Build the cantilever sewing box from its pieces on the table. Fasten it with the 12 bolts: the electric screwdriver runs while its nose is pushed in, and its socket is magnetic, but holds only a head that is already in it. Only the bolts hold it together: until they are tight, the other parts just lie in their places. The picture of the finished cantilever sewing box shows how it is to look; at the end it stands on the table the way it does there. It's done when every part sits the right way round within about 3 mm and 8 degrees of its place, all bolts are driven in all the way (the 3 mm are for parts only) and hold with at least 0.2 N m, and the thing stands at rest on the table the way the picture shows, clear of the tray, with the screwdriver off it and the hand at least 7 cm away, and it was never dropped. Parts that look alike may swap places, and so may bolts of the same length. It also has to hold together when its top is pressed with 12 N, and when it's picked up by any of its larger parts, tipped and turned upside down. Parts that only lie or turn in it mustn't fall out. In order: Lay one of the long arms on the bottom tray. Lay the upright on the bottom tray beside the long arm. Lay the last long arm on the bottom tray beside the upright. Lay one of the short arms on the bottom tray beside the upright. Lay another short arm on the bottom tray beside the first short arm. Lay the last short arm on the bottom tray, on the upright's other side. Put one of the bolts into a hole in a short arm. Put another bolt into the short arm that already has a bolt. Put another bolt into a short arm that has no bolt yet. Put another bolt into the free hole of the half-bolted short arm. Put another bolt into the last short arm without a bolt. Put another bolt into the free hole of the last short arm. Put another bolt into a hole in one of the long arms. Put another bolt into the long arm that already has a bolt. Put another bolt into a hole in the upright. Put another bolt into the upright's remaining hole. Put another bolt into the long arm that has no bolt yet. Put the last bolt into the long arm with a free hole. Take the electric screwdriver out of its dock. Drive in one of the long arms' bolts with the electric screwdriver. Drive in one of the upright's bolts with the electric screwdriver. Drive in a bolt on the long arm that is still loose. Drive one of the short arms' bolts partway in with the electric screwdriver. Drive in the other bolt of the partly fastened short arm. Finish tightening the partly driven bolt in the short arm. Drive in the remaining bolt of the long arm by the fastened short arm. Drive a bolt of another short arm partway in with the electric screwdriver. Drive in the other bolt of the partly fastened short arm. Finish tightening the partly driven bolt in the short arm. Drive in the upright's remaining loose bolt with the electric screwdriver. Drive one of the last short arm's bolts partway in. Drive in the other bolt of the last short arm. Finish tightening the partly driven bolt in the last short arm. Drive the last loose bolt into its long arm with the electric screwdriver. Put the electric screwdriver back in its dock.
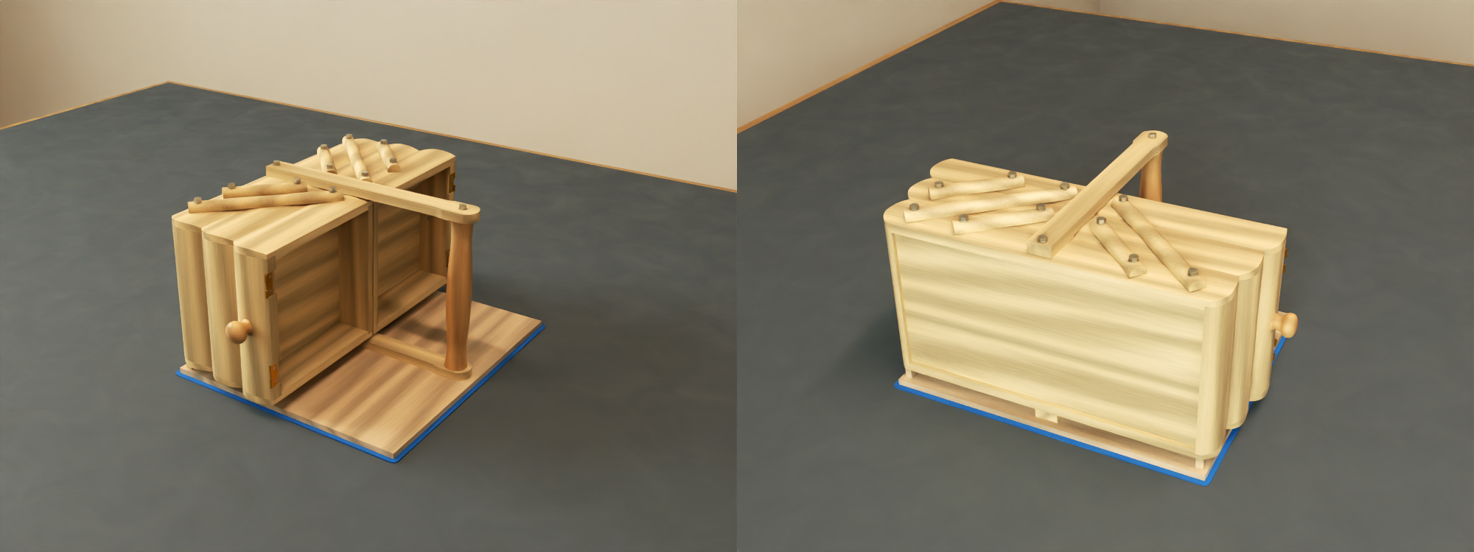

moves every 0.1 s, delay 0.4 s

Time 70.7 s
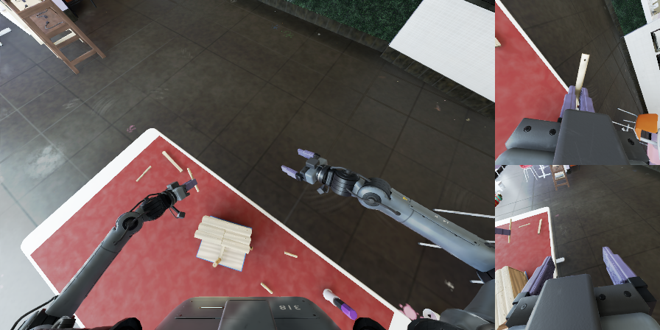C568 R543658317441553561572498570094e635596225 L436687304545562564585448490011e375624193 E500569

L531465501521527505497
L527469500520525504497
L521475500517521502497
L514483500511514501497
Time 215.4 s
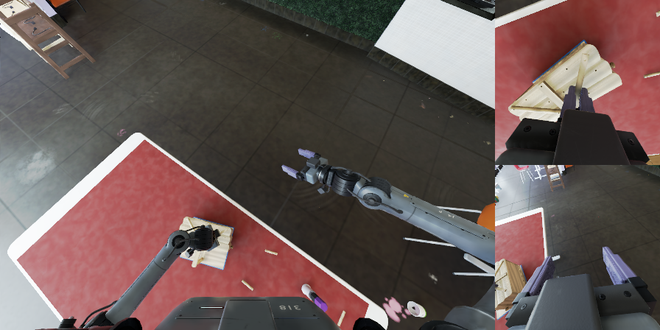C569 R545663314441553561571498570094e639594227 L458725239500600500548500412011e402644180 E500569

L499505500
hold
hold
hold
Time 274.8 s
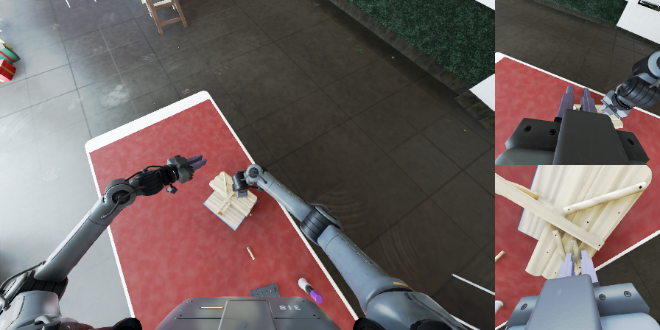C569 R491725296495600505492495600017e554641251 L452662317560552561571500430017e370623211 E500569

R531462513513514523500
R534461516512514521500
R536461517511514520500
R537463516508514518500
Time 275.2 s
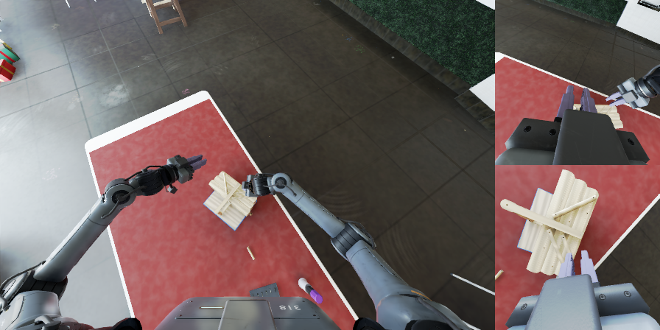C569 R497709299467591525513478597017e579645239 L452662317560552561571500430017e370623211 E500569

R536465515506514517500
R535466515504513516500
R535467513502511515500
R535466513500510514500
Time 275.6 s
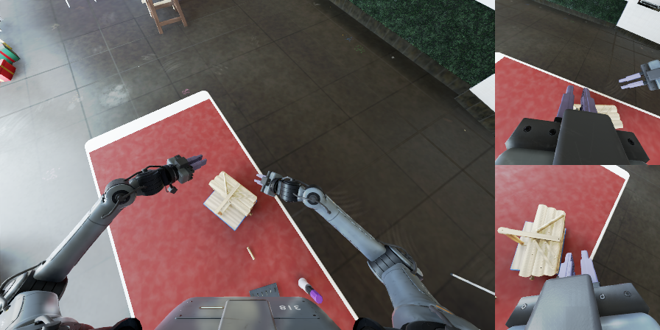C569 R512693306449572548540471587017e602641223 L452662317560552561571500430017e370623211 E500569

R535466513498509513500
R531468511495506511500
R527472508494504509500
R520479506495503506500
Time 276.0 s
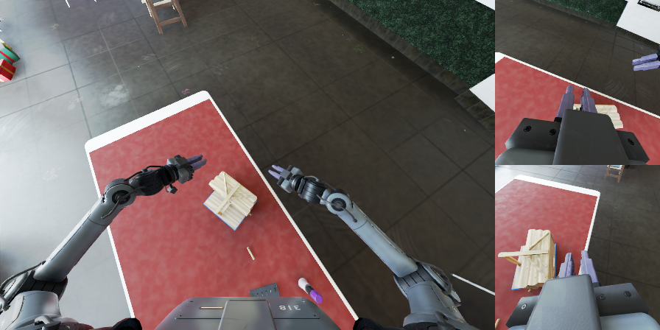C569 R527678312444557560561479576017e614634213 L452662317560552561571500430017e370623211 E500569

R513488503496501504500
R507494501
hold
R500500500
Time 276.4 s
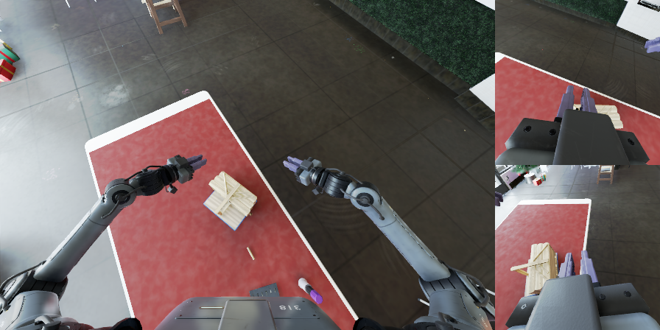C569 R540665316442553562570495571017e623626212 L452662317560552561571500430017e370623211 E500569

hold
hold
hold
B499501500
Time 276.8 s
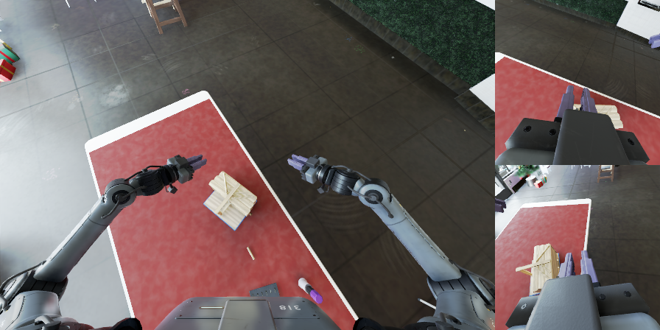C569 R542662316440553560570499571017e625623212 L452662317560552561571500430017e370623211 E500569

B491505502
B478512505
B465519509
B456523511
B453525511
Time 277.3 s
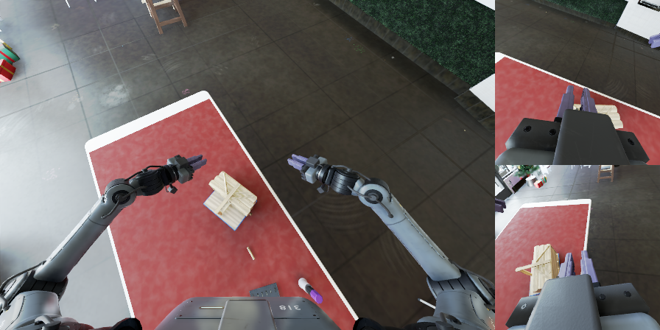C569 R542662316440553560570498571017e625623212 L452662317560552561571500430017e370623211 E500569

B455524510
B463520509
B475513506
B489506503
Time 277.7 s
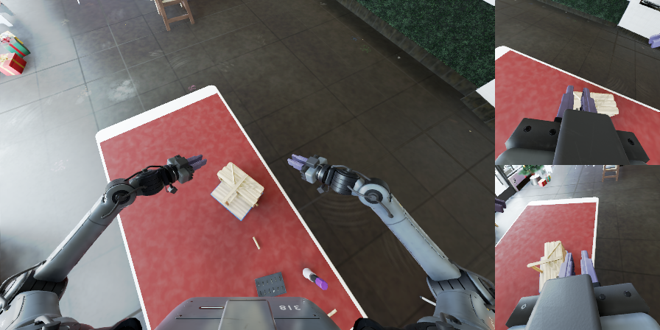C569 R543658313440553560570498571017e628619211 L452658314560553561572500430017e372619211 E500569

hold
hold
hold
hold
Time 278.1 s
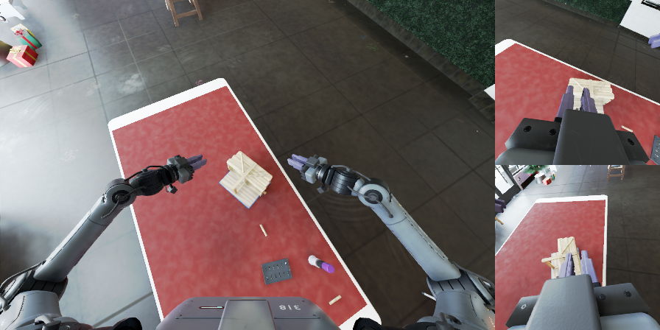C569 R544659317441553560571499571017e628619214 L454658318560553561571500430017e372619213 E500569

hold
hold
hold
hold
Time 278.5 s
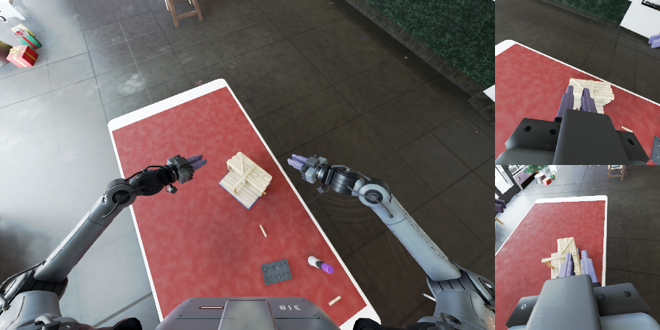C569 R545659318441553560571498571017e628619214 L454658319560552561571500430017e372619213 E500569

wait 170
R499503498500501500540
R497508495501502500540
R494516489501503500540
R492526482501505500540
R490534475501506499526
R489539471500507498500
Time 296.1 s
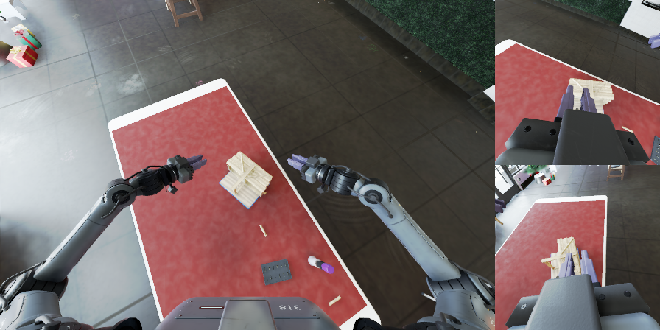C569 R545659318441553561571498570017e627619214 L454658319560552561571500430017e372619213 E500569

R489539470498506497500
R490539469496505496500
R491539468495505495500
R490540467493504495500
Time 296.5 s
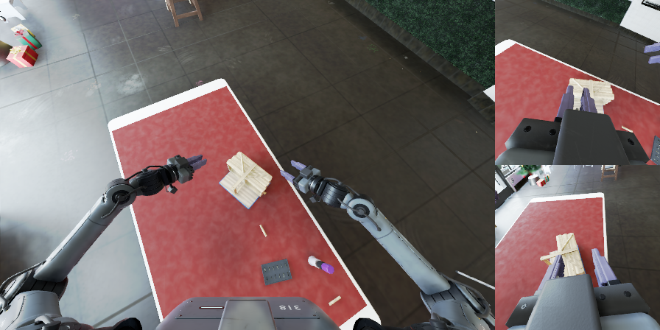C569 R541670310445553565575497566060e624624205 L454658319560552560571500430017e372619213 E500569

R489541468492504494500
R491541469491503494500
R491542469489503493500
R491542470488503492500
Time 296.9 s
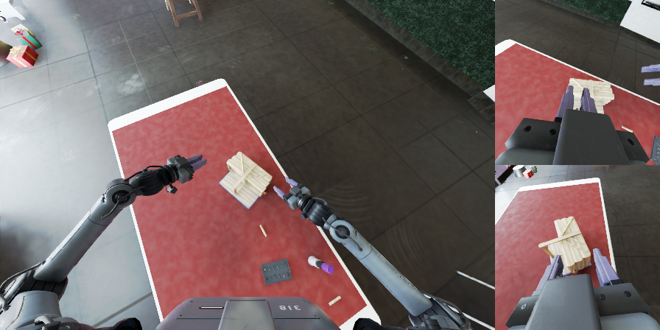C569 R537687297454559567580496559060e617629193 L454658319560552561571500430017e372619213 E500569

R489541470487502492500
R490541468485502492500
R491541467483503492500
R490541465482503491500
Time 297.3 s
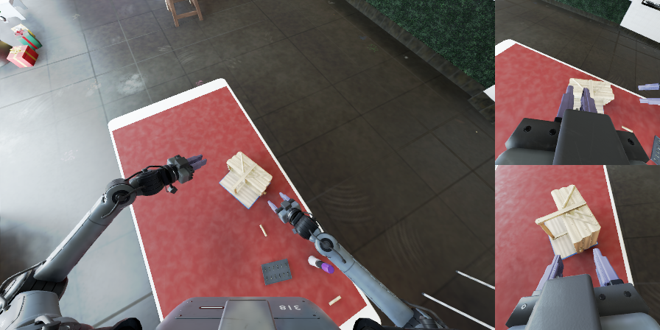C569 R533705283464572560583496556060e609634187 L454658319560552561571500430017e372619213 E500569

R489540465481502489500
R489538466479502488500
R490537469479503488500
R491535474481503489500
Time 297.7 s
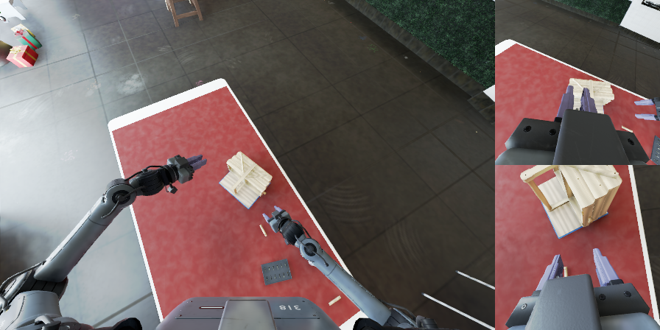C569 R528723269475587543585498553060e599639186 L454658319560552561571500430017e372619213 E500569

R494530480485502492500
R497523489491501495500
R501516496
R501511498
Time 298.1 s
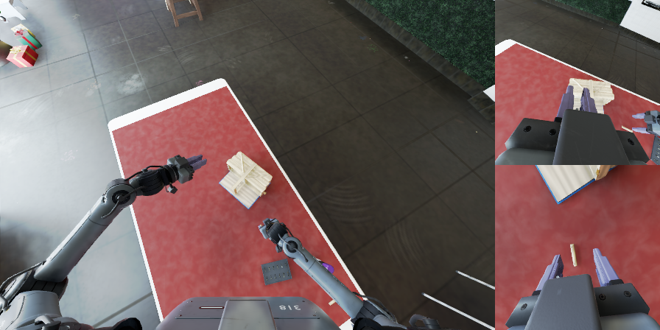C569 R524740254492599515586499550060e585646189 L454658319560552561571500430017e372619213 E500569

R501506499
hold
R500500501
hold
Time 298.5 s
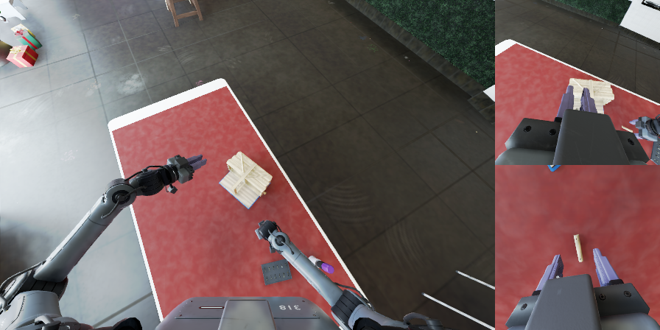C569 R522751248501600501587499549060e576649193 L454658319560552561571500430017e372619213 E500569

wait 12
R500500500500500500494
R500504500
R501510500500500499500
R501515500500500499494
R500517501
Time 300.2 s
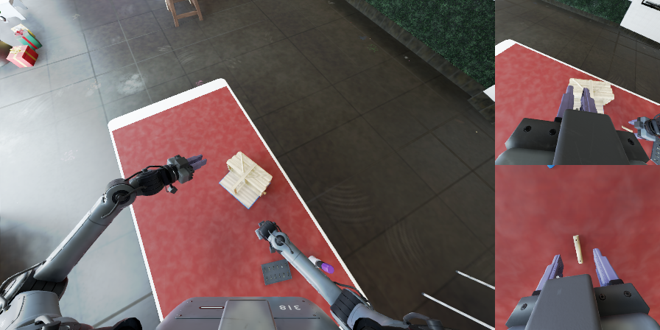C569 R522752248501600501587499549060e575649194 L454658319560552561571500430017e372619213 E500569

R501515500500501500494
R501510500
R500505499500500500494
hold
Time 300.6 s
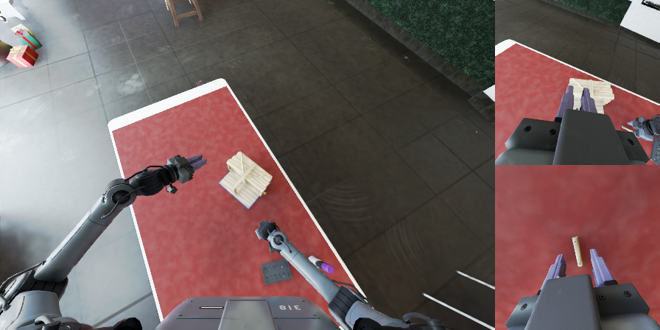C569 R523756248502600501587498549049e574649196 L454658319560552561571500430017e372619213 E500569

R500500500500500500494
hold
R500500500500500500495
hold
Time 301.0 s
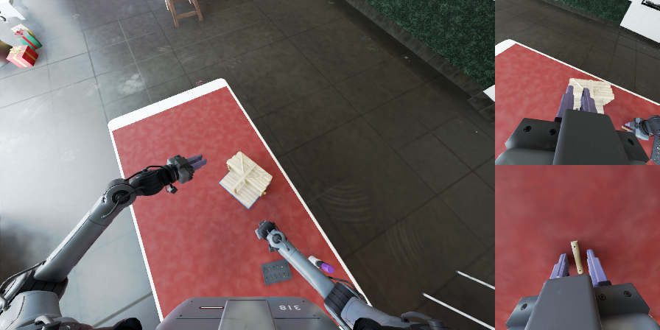C569 R523761248502600501588498548037e572650198 L454658319560552561571500430017e372619213 E500569

hold
hold
hold
hold
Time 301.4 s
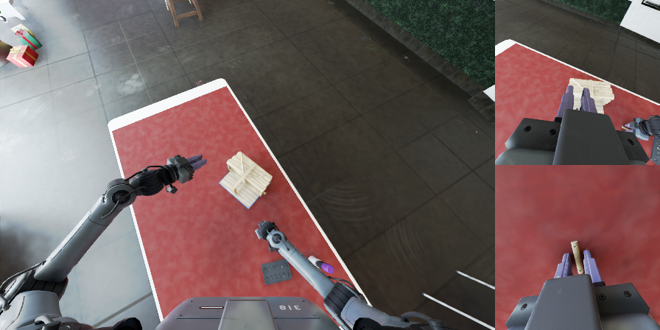C569 R523761248502600501588498548026e572650198 L454658319560552561571500430017e372619213 E500569

R501501499
hold
R501501499
R500501500
R500502500
hold
R500500500
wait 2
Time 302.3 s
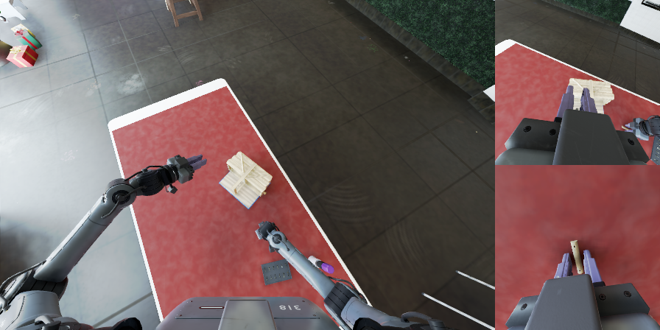C569 R523762248501600501588498548026e572650198 L454658319560552561571500430017e372619213 E500569

hold
hold
hold
hold
R500500501500500500494
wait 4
R500500500500500500494
hold
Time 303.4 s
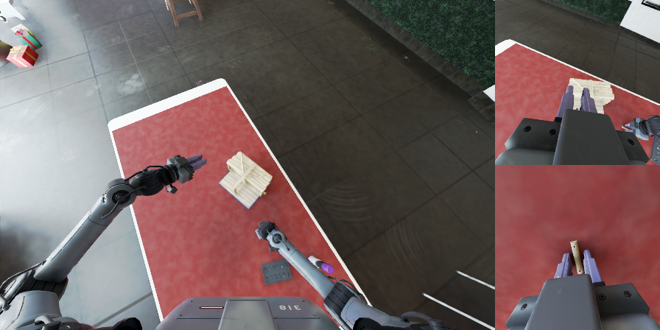C569 R523762248502600501588498548026e572650198 L454658319560552561571500430017e372619213 E500569

R500500500500500500495
hold
hold
hold
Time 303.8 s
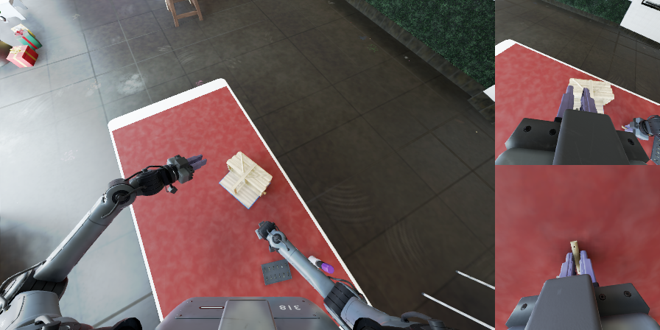C569 R523762248502600501588498548014e572650198 L454658319560552561571500430017e372619213 E500569

R500500500500500500497
R500500500500500500504
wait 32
R500498500
R500492500500499500500
R500485502500497500500
R500476509500492500500
R500470518500488500500
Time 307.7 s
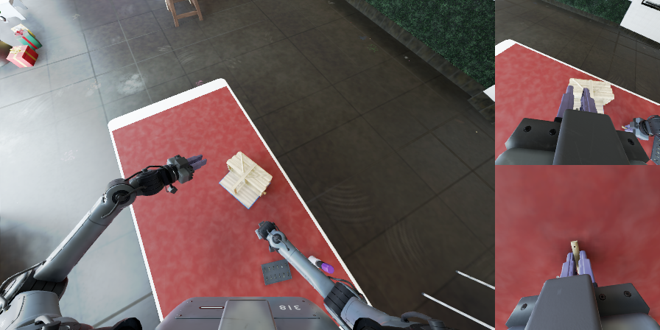C569 R523761248502600501588498548011e572650198 L454658319560552561571500430017e372619213 E500569

R498470529500485500500
R497472536500482500500
R496473541500481500500
R496474543499481500500
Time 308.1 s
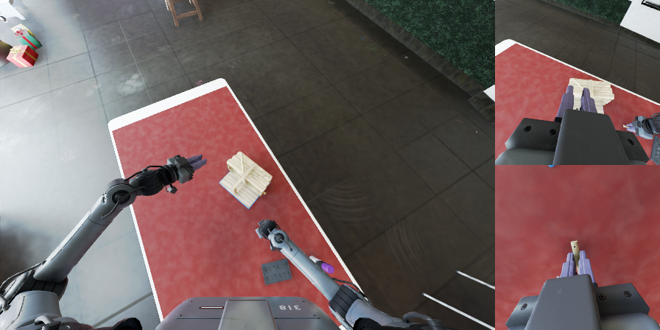C569 R523753250501600501583498556011e575649197 L454658319560552560571500430017e372619213 E500569

R495474543499481499500
R495473543500480499500
R497473543500480500500
R499473544500481500500
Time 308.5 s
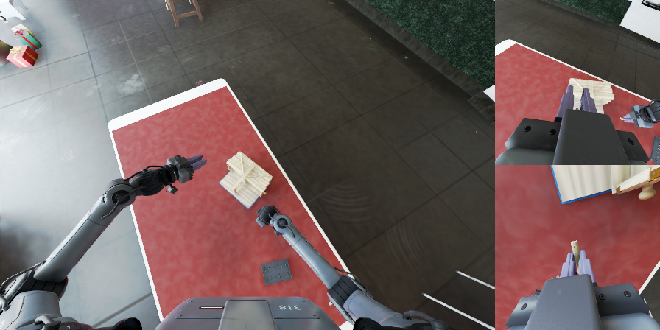C569 R522741267501600502565498576011e575650203 L454658319560552561571500430017e372619213 E500569

R497475543500481500500
R496476542500481500500
R495477541499482500500
R494479539499483500500
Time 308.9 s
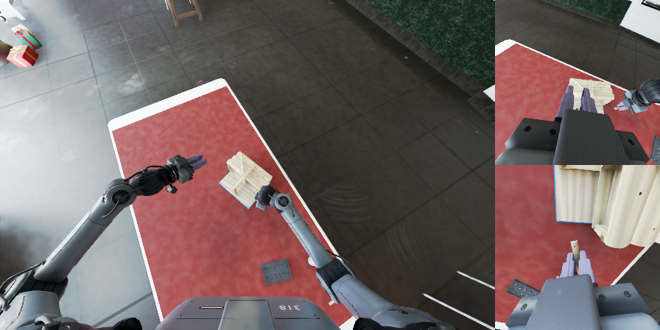C569 R521729286501600502540498592011e568650215 L454658319560552561571500430017e372619213 E500569

R495485533500484500500
R497494524501488500500
R499504514500493500500
R500510506500496500500
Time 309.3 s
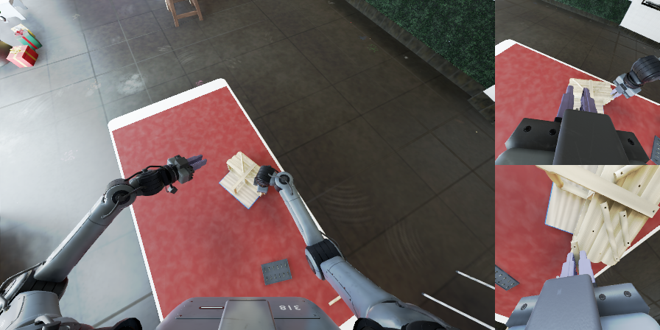C569 R519718304501600501512499599011e560648229 L454658319560552561571500430017e372619213 E500569

R500510502
R500507500
R500504499
hold
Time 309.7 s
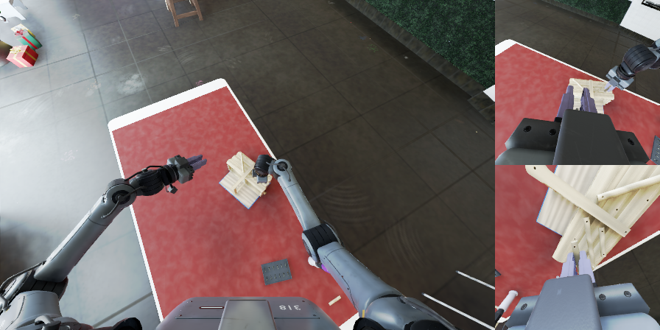C569 R518717314501600501496499600011e558644241 L454658319560552561571500430017e372619213 E500569

hold
hold
hold
hold
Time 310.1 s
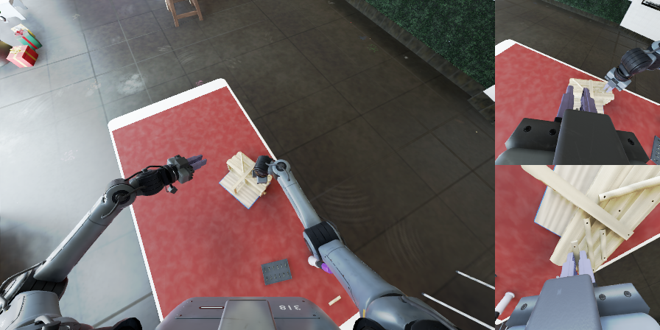C569 R518720314500600502495498600011e559643243 L454658319560552561571500430017e372619213 E500569

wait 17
R500502500
R501505500
R502507500
R501508500
R500507499
R500504500
hold
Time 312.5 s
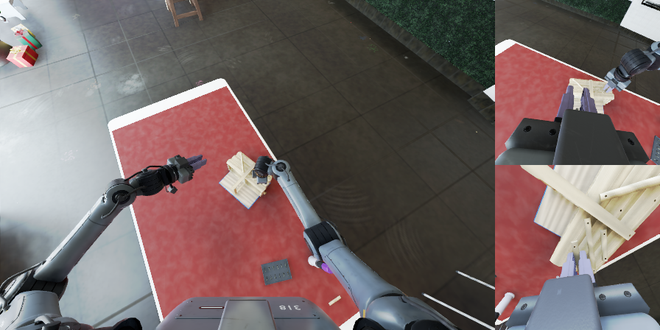C569 R518721314501600502495498600011e559643243 L454658319560552561571500430017e372619213 E500569

hold
hold
hold
hold
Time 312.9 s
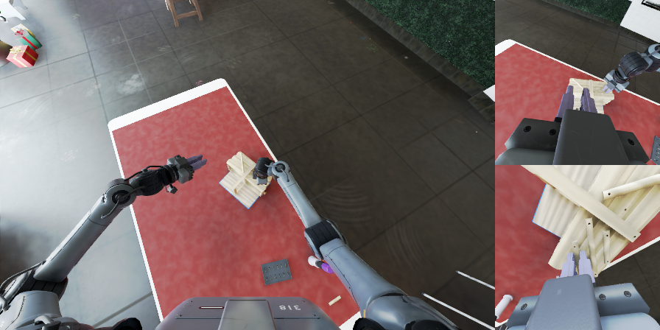C569 R519724314500600502495498600011e560643243 L454658319560552561571500430017e372619213 E500569

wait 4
R500501500
R500503500
R500504500
R500505500
R500504500
hold
hold
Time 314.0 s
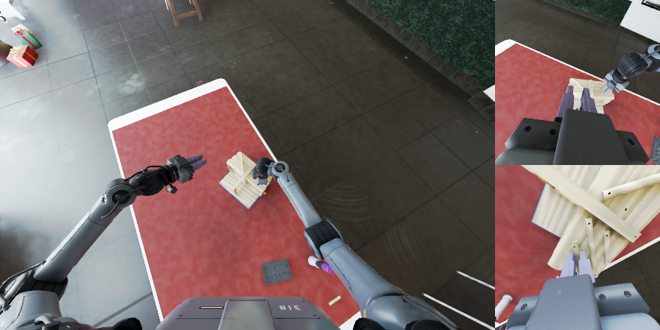C569 R519724314500600502495498600011e560643244 L454658319560552561571500430017e372619213 E500569

hold
hold
hold
hold
hold
R500502500500500500515
R500502500500500500507
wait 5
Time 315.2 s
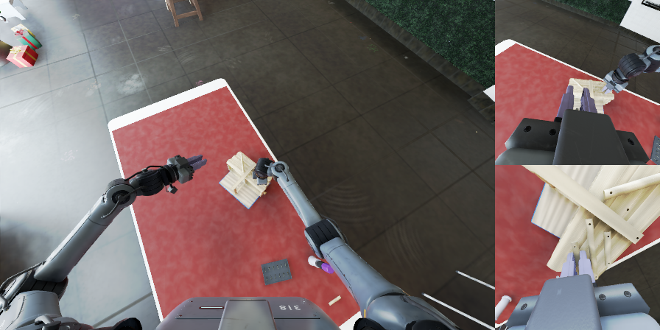C569 R519725314500600501495499600011e560642244 L454658319560552561571500430017e372619213 E500569

hold
hold
hold
hold
hold
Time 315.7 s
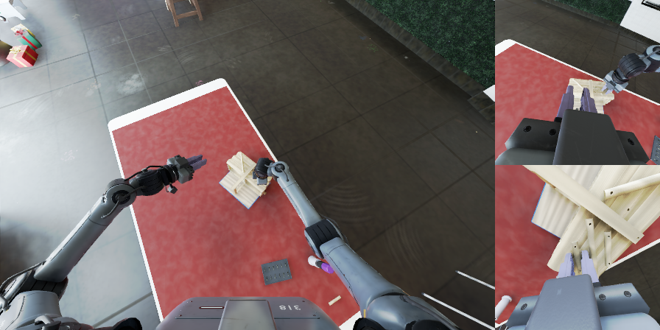C569 R519725314500600501495499600018e560642244 L454658319560552561571500430017e372619213 E500569

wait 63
R500501500
R500496501501501501500
R500488502504502503500
R499479503510504508500
R498474503516506513500
R501472504522508519500
R503469505526510523500
R509465505526513525500
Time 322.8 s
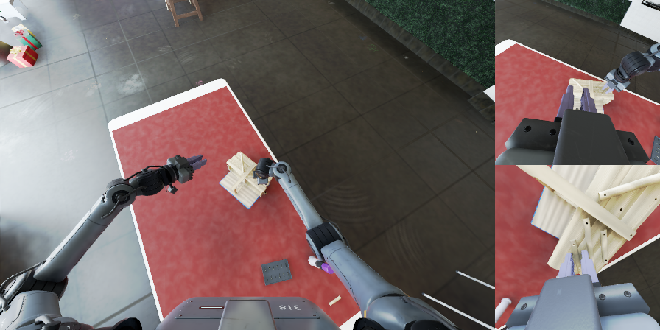C569 R519722314497600506497494600018e561643242 L454658319560552561571500430017e372619213 E500569

R514461506525515526500
R520456506523516527500
R525452505519516527500
R526451504513514526500
